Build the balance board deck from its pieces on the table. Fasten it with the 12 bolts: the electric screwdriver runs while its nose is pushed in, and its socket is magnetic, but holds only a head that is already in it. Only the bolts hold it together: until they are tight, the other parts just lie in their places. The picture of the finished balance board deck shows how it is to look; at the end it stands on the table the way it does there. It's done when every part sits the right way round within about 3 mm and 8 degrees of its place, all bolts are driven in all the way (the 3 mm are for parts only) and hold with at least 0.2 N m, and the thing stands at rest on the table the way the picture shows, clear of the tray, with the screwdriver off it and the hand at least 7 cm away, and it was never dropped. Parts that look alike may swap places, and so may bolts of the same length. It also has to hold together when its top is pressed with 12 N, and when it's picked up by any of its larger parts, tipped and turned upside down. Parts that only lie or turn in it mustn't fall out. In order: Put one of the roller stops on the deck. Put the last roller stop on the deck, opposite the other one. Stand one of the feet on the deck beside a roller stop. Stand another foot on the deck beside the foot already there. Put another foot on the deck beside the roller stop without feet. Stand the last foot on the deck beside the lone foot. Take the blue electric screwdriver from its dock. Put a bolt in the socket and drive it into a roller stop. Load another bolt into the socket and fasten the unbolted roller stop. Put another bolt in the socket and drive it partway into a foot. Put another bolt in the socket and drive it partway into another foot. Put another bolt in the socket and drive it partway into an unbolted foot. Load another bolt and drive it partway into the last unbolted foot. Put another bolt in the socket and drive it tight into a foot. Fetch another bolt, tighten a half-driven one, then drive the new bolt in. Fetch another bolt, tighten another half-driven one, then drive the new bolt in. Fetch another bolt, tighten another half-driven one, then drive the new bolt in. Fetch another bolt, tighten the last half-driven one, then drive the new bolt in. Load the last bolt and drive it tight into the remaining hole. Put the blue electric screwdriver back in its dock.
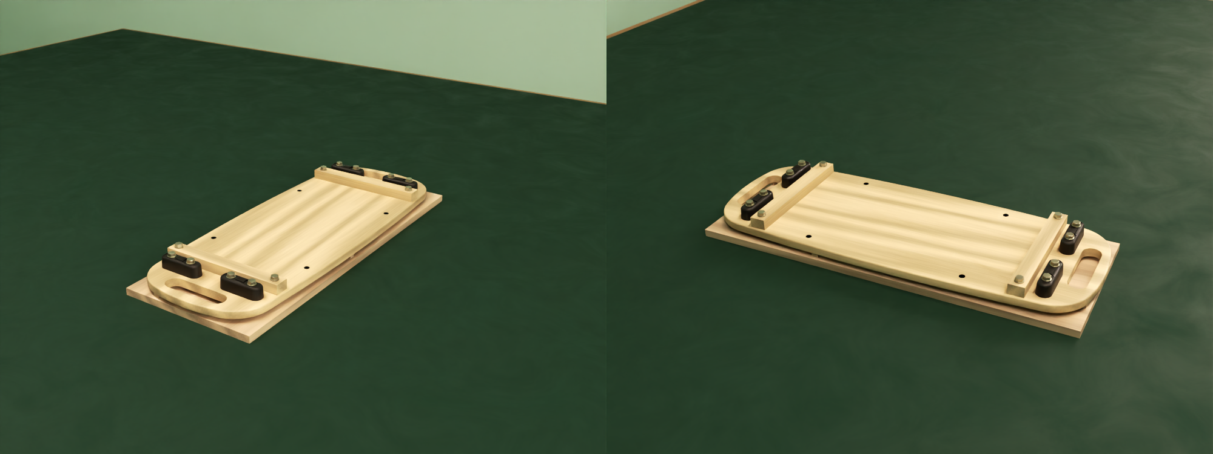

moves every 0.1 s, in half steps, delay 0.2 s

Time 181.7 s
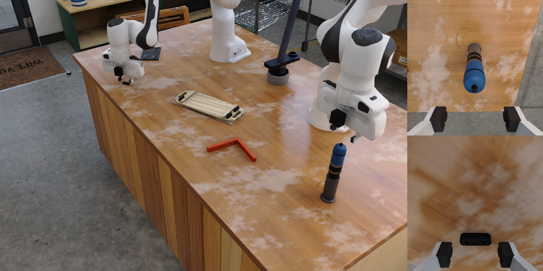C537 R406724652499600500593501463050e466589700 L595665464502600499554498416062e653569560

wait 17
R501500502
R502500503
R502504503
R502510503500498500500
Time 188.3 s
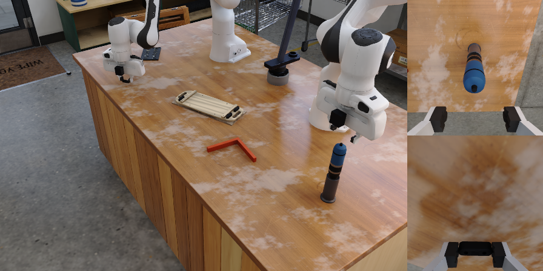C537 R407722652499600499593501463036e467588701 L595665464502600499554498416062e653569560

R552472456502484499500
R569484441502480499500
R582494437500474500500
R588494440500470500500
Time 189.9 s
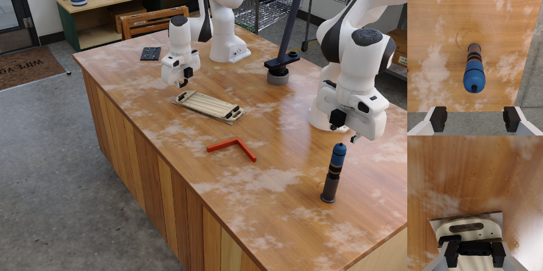C537 R476713623500600499566501575036e491574693 L595665464502600499554498416062e653569560

R509524499502494499500
R502518499
R500510500
R500504500
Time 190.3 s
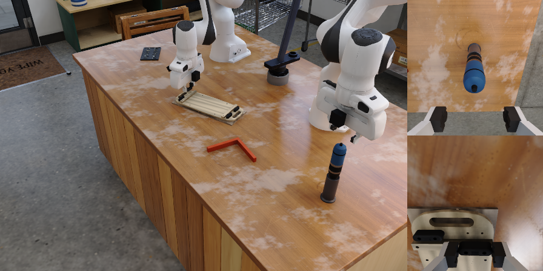C537 R481717623501600500557500582036e489576690 L595665464502600499554498416062e653569560

hold
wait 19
R500502500
R500506500
R500510500
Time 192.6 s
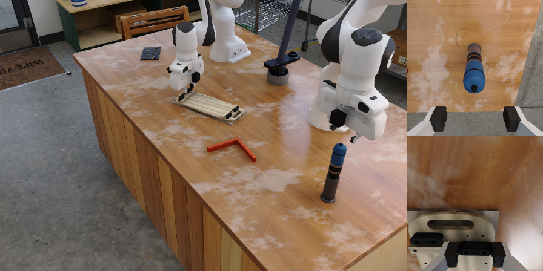C537 R481718623500600500557500582036e488577689 L595665464502600499554498416062e653569560

R500512500
R500512500
R502510499498500501500
R502506499
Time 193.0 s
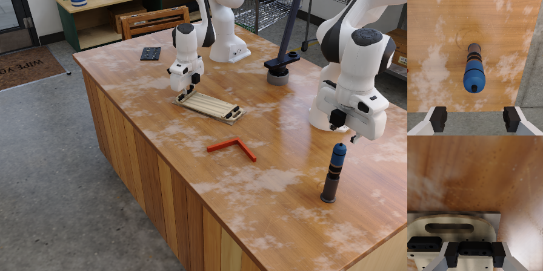C537 R481720623501600500557500582036e487579688 L595665464502600499554498416062e653569560

R500504500
hold
hold
hold
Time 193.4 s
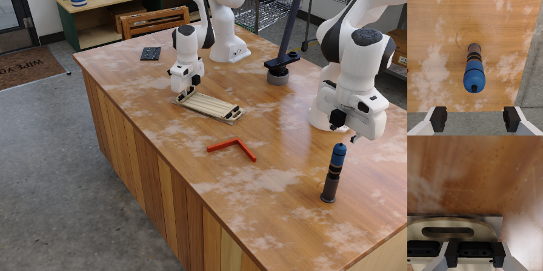C537 R481722623500600499557501582036e487579686 L595665464502600499554498416062e653569560

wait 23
R500502500500500500515
R500502500500500500508
hold
hold
R500500500
hold
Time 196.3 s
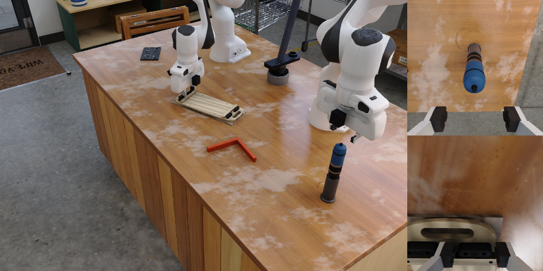C537 R481722623500600499557501582044e487580686 L595665464502600499554498416062e653569560

hold
R500498500
R500494500
R500484500
R497474502500502500500
R490466510500508500500
R478464521502516499466
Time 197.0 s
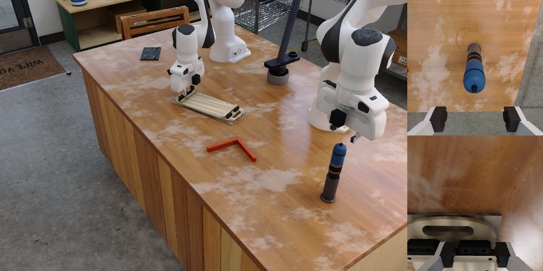C537 R481721623500600499557501582044e487579687 L595665464502600499554498416062e653569560

R464466535500528500500
R450474550500538500500
R436484562500548500500
R429492570502556499500
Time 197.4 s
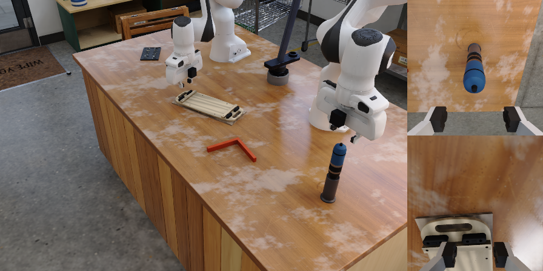C537 R477713627500600499567501574033e492573694 L595665464502600499554498416062e653569560

R428494575500560500500
R432494580500560500500
R433492582500560500500
R435490585502560499500
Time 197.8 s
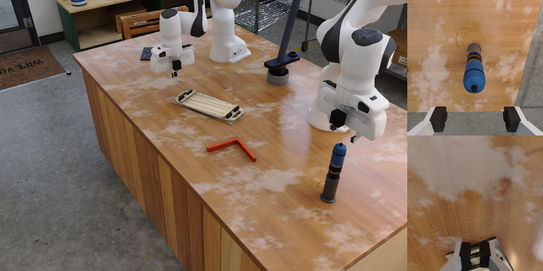C537 R462711642500600499591501542009e494570701 L595665464502600499554498416062e653569560

R439492587503560500500
R445494588501560502500
R449494590501562502500
R451492594501562502500
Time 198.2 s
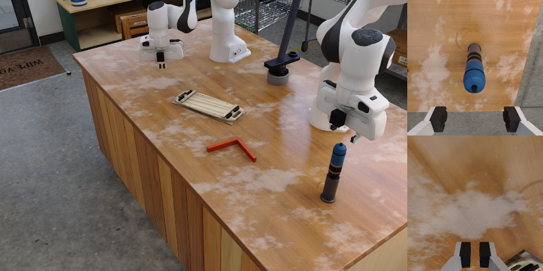C537 R449709660500600499600500497009e496568707 L595665464502600499554498416062e653569560

R461494597502560499500
R465494599502560499500
R467494599501560502500
R472494598501560502500
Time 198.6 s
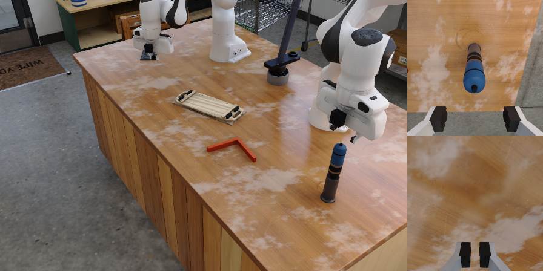C537 R438708679500600499588500453009e497567712 L595665464502600499554498416062e653569560

R477494599502560499500
R480494600502560499500
R481494602501558502500
R485496599501556502500
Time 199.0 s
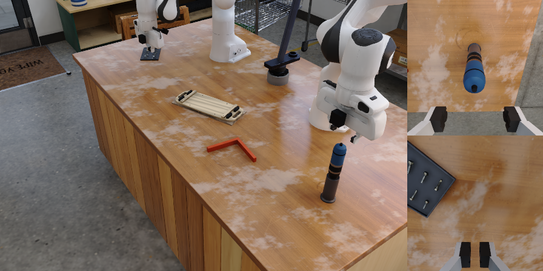C537 R432706700500600500558500418009e498566717 L595665464502600499554498416062e653569560

R488502594502552499500
R492508582502544499500
R493514559500532500500
R492518537501522502500
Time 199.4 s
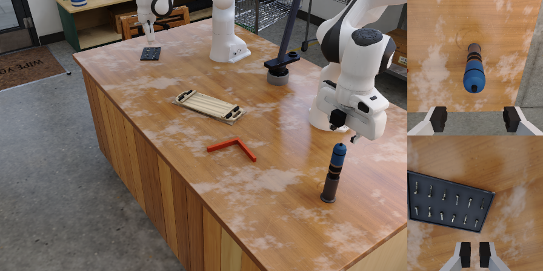C537 R428706722499600500519500402009e498566722 L595665464502600499554498416062e653569560

R496518518
R499514506
R500508500500500500500
hold
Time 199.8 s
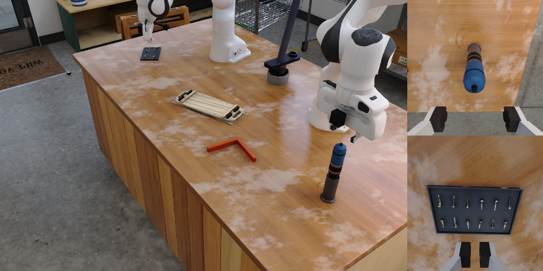C537 R427709731499600500500500400009e493568725 L595665464502600499554498416062e653569560

hold
hold
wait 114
R492504503500498500500 L500506500
R482510506501494502500e479510512 L500514500
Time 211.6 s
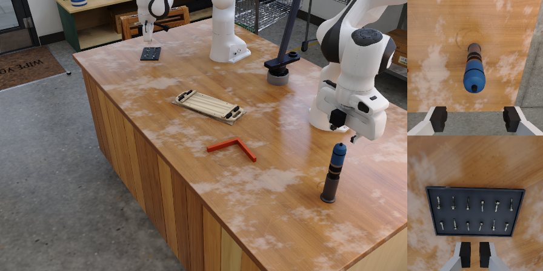C537 R427710731499600500500500400009e492568725 L595665464502600499554498416062e653569560

R474522509501492502500 L501526502
R471532511500490503500 L501538502
R475536510498492501500 L500548500
R483536507498494501500 L500552500
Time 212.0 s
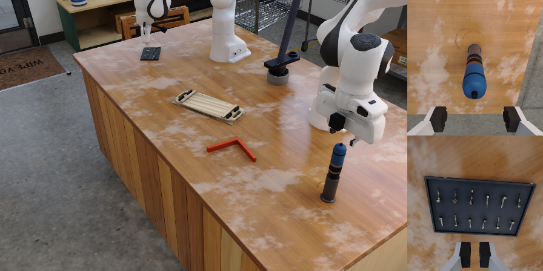C537 R423714732499600501505501400009e488570727 L596669464502600499554498416062e651569559

R491530504 L500548500e472496478
R497520502 L500540500
R498510501 L500530500
R500504500 L500522503
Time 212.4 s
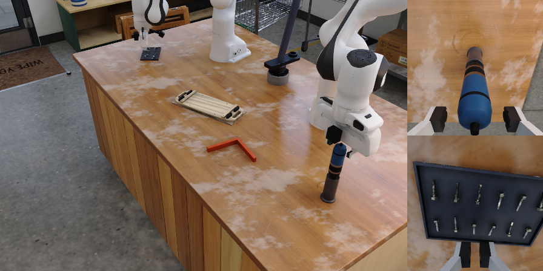C537 R419721734498600500509500400009e479575729 L595680464502600499554498416062e645567554

L501514502
L500508500
hold
hold
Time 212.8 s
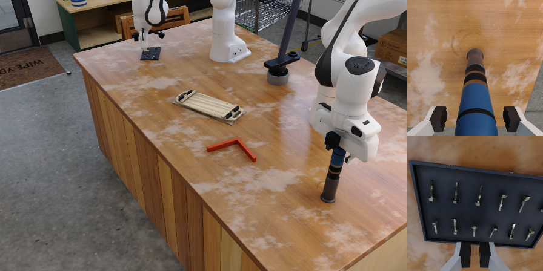C537 R419721734498600500509500400009e478576729 L595684464502600499554498416062e641567552

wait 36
L500502500500500500460
R500504500 L500502500500500500460
R500510500 L500502500500500500460
R500514500 L500502500500500500460
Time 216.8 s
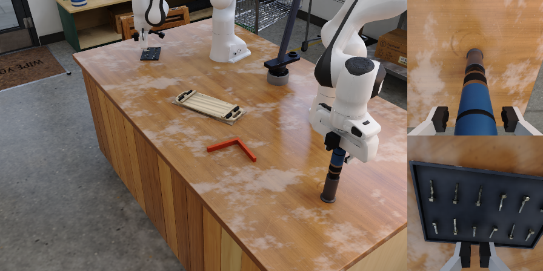C537 R419721734498600500509500400009e478576729 L595684464502600499554498416051e640567552

R500514500501498502500 L500502500500500500463
R500512500
R502512499
hold
